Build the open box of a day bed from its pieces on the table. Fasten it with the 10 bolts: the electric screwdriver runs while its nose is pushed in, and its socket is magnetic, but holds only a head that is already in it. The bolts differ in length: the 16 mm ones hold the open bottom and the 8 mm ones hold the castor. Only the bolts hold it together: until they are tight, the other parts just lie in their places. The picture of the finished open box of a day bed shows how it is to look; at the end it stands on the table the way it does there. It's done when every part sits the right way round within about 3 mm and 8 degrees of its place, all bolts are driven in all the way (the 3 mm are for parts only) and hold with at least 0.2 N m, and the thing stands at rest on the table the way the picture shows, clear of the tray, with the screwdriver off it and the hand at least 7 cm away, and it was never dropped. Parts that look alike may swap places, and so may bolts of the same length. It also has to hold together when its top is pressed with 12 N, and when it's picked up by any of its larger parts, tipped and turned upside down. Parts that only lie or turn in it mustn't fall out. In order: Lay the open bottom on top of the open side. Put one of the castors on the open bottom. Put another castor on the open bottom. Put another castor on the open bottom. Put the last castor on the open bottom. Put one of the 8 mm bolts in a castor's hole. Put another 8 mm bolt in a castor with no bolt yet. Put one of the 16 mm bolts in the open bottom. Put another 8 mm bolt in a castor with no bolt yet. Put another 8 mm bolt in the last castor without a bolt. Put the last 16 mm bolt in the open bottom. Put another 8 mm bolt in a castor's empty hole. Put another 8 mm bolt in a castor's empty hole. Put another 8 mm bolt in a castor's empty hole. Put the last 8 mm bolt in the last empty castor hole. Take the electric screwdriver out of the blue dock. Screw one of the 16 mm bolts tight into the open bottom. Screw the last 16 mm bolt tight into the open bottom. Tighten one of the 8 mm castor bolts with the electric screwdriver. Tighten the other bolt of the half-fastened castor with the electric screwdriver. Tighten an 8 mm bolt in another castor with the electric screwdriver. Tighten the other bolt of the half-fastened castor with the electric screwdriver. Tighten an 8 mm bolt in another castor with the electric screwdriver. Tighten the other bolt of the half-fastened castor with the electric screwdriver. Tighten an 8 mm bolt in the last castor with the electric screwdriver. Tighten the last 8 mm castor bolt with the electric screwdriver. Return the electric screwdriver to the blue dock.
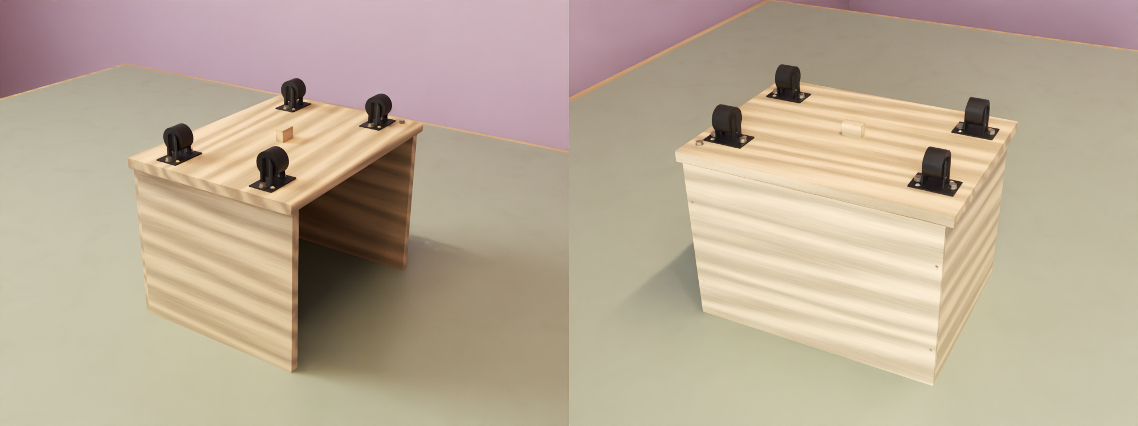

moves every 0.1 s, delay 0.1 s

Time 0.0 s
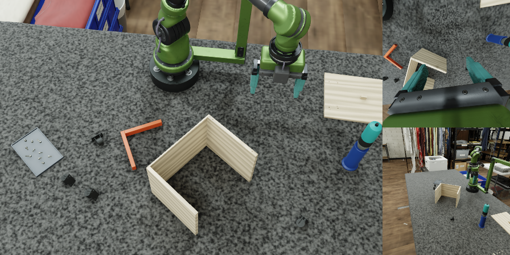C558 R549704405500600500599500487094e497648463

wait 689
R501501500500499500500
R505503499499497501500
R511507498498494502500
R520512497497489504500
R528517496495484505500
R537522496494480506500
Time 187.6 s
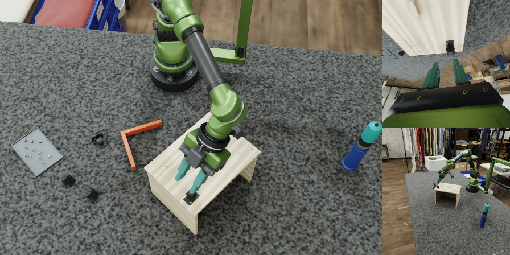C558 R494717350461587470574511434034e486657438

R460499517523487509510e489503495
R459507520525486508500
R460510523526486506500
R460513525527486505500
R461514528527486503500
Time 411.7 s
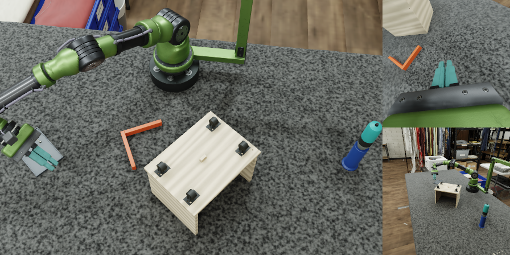C558 R406751376569566470452511413006e432694428

R544478481507488508500
R545478483506487508500
R545478486506487508500e537483489
R545479488505487508500
R546479489504487509500
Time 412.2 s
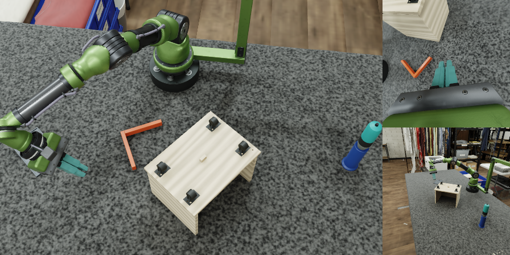C558 R430739367562578494471516406006e451683420

R547479491504487509500
R547478493503487509500
R547477495502487509500
R547478497502487510500
R548479499501487510500
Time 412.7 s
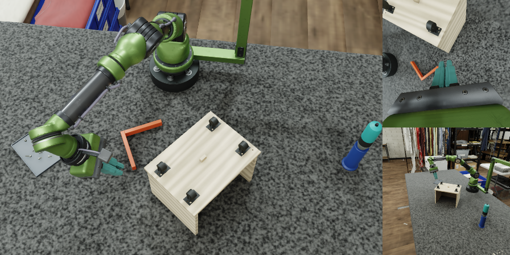C558 R455727363547588512491518402006e470673420

R548480501500486510500
R547482503499486510500
R548486505498485510500
R550489507497485510500
R550491509496484510500e534488521
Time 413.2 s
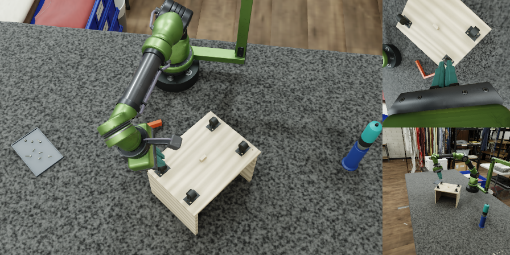C558 R482718365524595519514516402006e488665427

R549493511495484510500
R549496514494484509500
R549498516493483509500
R549499518493483508500
R548499520492483507500
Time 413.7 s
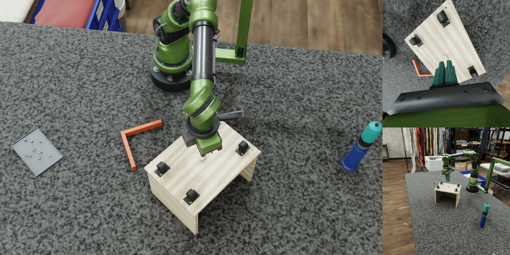C558 R508716372502599512541511409006e503658441

R547501522491482506500e502486531
R545504522491483505500e494487526
R539509520491485503500e491490519
R532515518493487502500
R522520513495491502500e495496506
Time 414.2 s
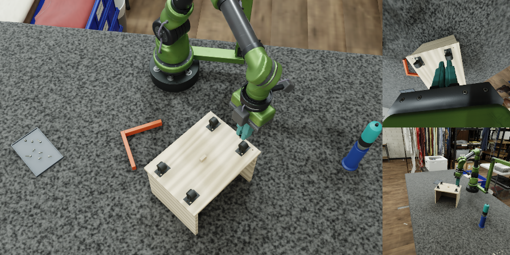C558 R532719384491599494566502425006e504652455

R513522508497495501500
R504520502499498500500e497500496
R501516500
R498511498500500500500
R499506499
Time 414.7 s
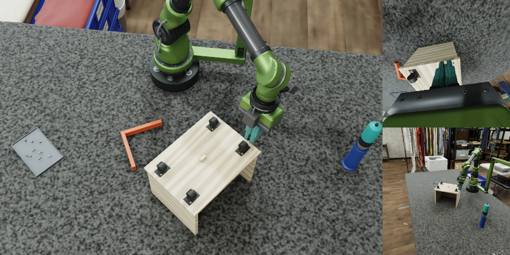C558 R536729386490599490571500429006e503651456

R499503499
hold
hold
hold
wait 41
R498503499
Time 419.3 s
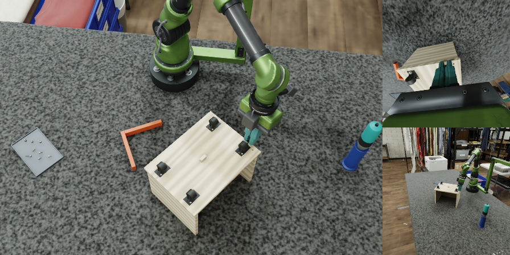C558 R536730386490599490571500429006e503651455

R497505498499500500500
R498505499
R499503499
R500503500
R500503500
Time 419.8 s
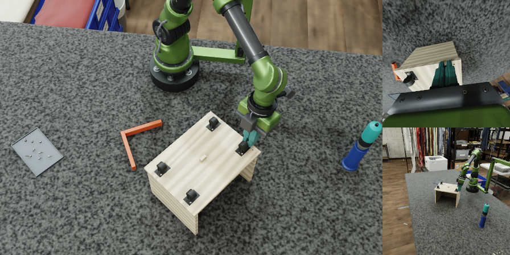C558 R535732385490599489571499429006e503651455

R500503500
R500503500
hold
hold
hold
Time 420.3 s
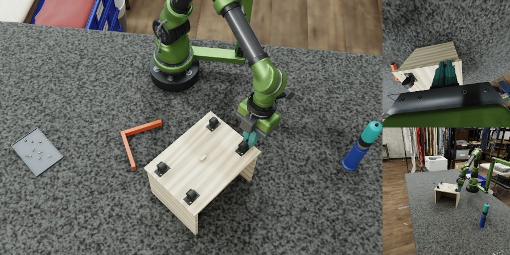C558 R535733385490599489571499429006e503652455

hold
hold
R500500500500500501500
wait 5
R500501500
R500502500
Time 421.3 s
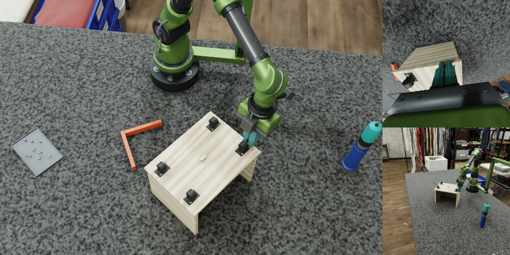C558 R535733385489599489571500429006e504652455

R500502500500500500515
R500501500500500500507
hold
hold
hold
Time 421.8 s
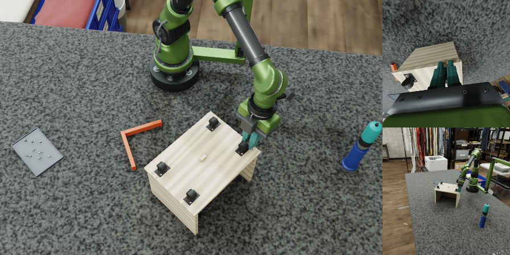C558 R535734385489599489571500429013e504652455

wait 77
R499499500
R499497500
R500493501
R502487501
R500481501
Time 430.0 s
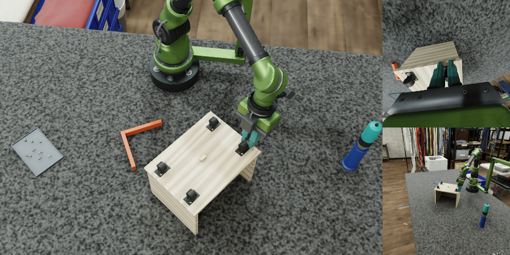C558 R535731385489599489571500429013e503652455

R496476498501498502500
R487475493501496504500
R476478487502494506500
R465483482503492509500
R456490477504491511500
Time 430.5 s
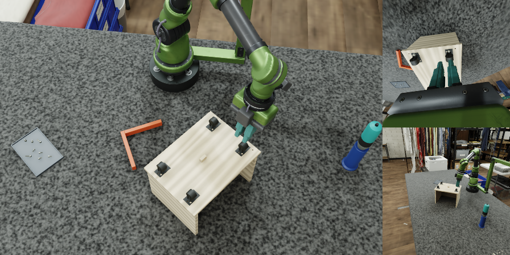C558 R528719382483598490575506435013e502651456

R450495477505490512500
R446498479506489512500
R445500483508488511513
R445501486509489511500
R444501489510489511500
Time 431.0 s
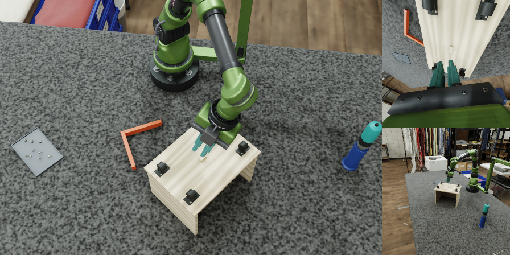C558 R500718371464593496583530453013e500654448

R444503492511489510500
R444505495512489509500
R445507498513489509500
R446509501514489508500
R446512504514490507500
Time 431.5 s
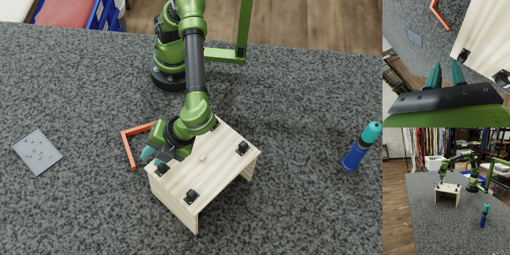C558 R470720368448585507583552479026e496657440

R446516506515490506500
R448519508516490506500
R449521511516491505500
R450521513516491504500
R451521515517491503500
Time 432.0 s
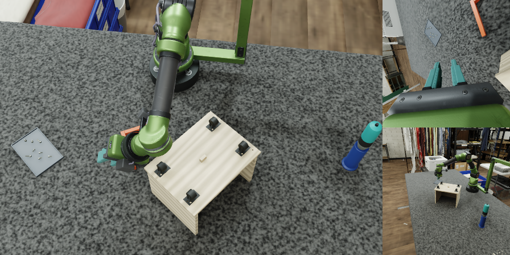C558 R441730372437575520578562511026e491661433

R452522516518492502500
R452523518518492501500
R453522521519492500500
R454521523520492499500
R455522525520493498500
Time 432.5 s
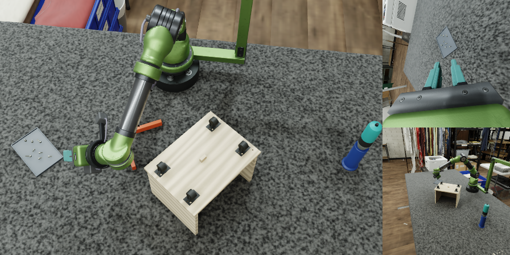C558 R415742382432564535573553543026e483667425

R456522528520493497500
R459522530520493497500
R461521531520493496500
R462520533520494494500
R465520533520494494500
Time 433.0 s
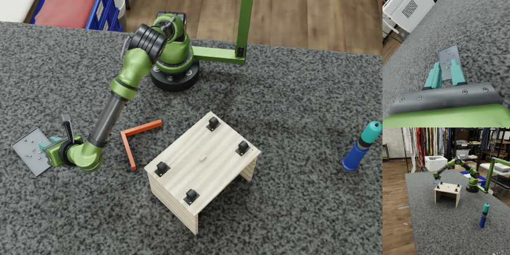C558 R392753398430553548568527568026e473676418

R470522530518495494500
R477522524514496495500
R484520518510497497500
R490515511506498498500
R495509504503499499500
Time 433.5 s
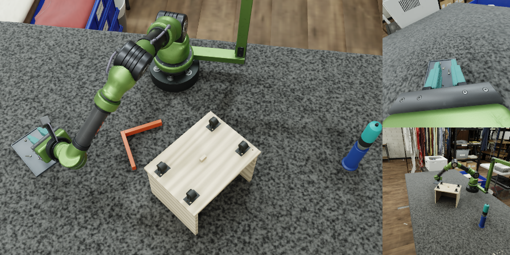C558 R379765411431545557564501577026e464685414

R499505500
hold
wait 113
R500500500500500500484
hold
R500502500
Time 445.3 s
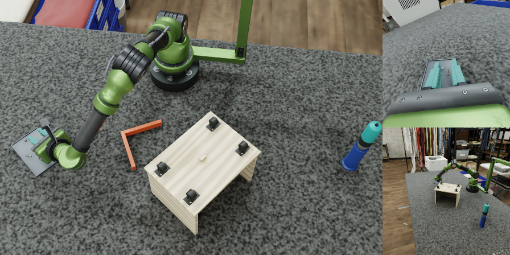C558 R378766411431544557563500577026e463687413

R500503500
R500505500
R500505500
R500506500
R499506500
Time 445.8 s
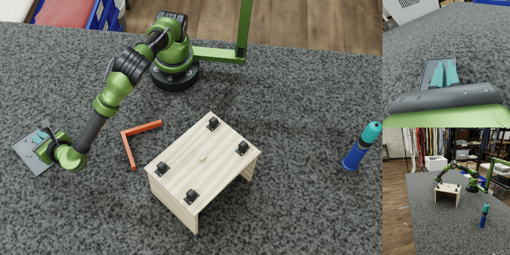C558 R378768411431544557563500577010e462689412

R499506500
R500506499
R501505499
R500504500
hold
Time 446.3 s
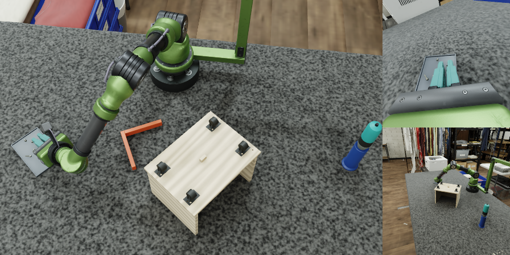C558 R378771411431544557563500577010e462691412

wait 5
R500501500
hold
R500500500
hold
R500500500500500500490
hold
hold
hold
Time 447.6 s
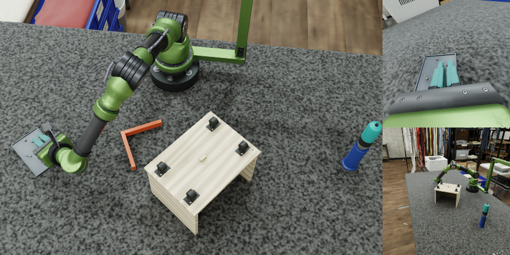C558 R378772411431544557563500577010e461691411

hold
hold
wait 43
R500499500
R500498500
R502495499499500500500
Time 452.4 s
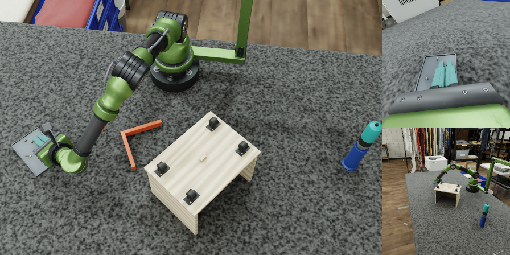C558 R378772411431544557563500577006e461691411

R508490496497501498500
R516486492494501497500
R525483488491501495500
R534480485488502493500
R542479481486502491500
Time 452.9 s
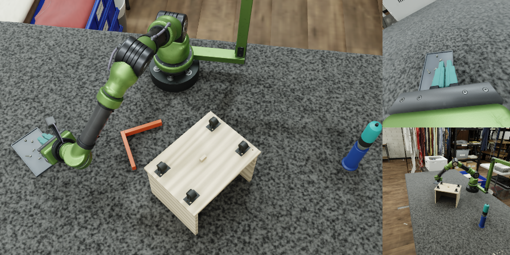C558 R387765407434554552564505577006e465683415

R547480480485502490500
R550481481485502489500
R551481484486502489500
R552481485487501489500
R553482486487501489500
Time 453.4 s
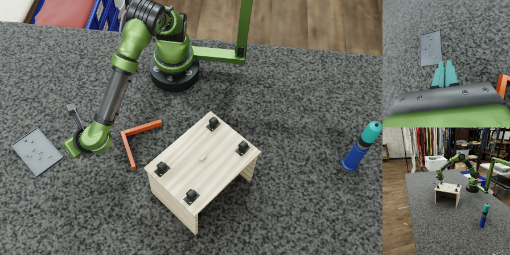C558 R413754398448577536568512572006e472664429

R554482487487501489500
R555481488488500488500
R555480491488500488500
R556480493489500488500
R556481497489500488500
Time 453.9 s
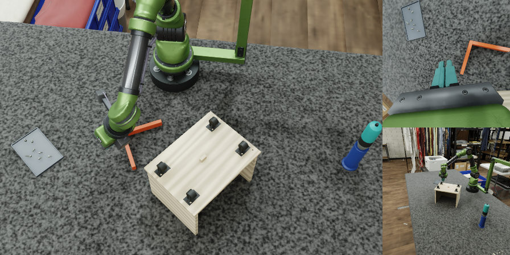C558 R442744392466593516571515569006e478652446

R555481500490499487500
R554480503490499487500
R555479506491499487500
R554479510491498488500
R553480512492498487500
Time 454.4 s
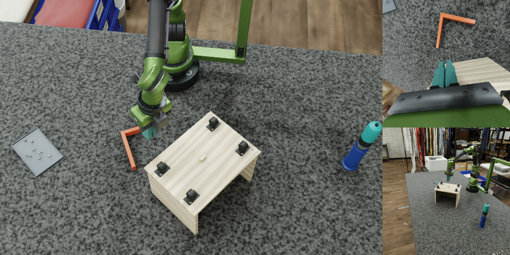C558 R472733393488599497573511568006e482646464

R553482515492498487500
R551484519492498487500
R548487522493498487500
R544491521494498488500
R536498518496498490500
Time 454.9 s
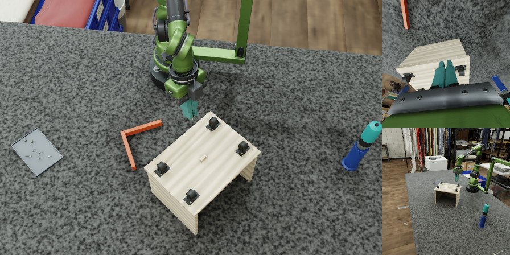C558 R499724403511598483572504569006e482645484

R527504514497498492500
R515509508
R508511503499500498500
R503509500
R501506499
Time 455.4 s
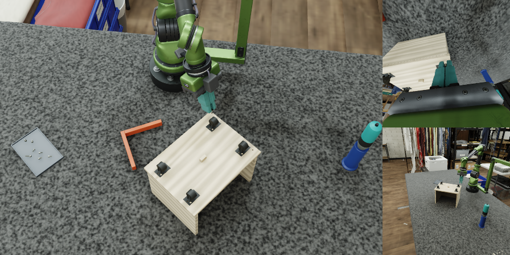C558 R509727408521595479571500571006e482645491

hold
hold
R499500500
hold
hold
hold
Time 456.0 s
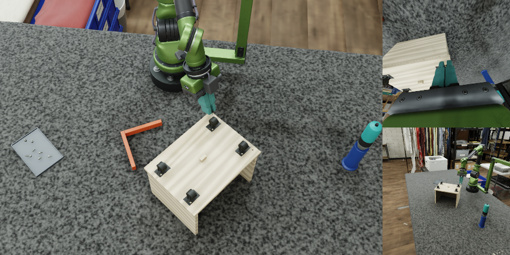C558 R509728408521595479571500570006e482645490

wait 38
R501502500
R502505499
R502506499
R501505499
R500504500
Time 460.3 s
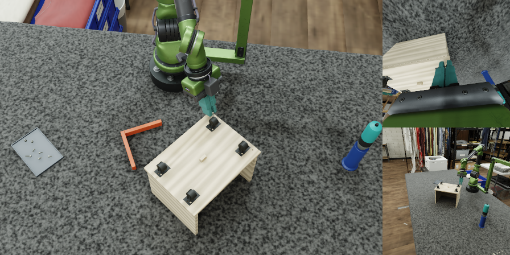C558 R510730407521595479571500570006e482645489

R500503500
R500502500
R500503500
hold
hold
